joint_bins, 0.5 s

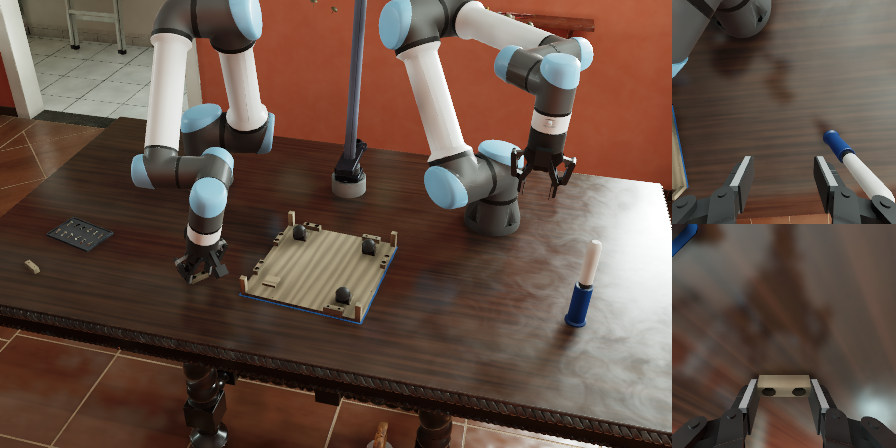R joints 11 22 113 120 103 139, 508 -251 27, -20 -28 -94, 81 -58 0, 46. L joints -46 -35 124 89 90 -51, 329 504 276, 0 0 -100, 9 100 0, 56. Camera 1724 401 1075, -80 -20 -56, -25 97 1

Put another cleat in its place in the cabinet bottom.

129 124 128 123 128 128 101 128 128 128 128 128 128 166
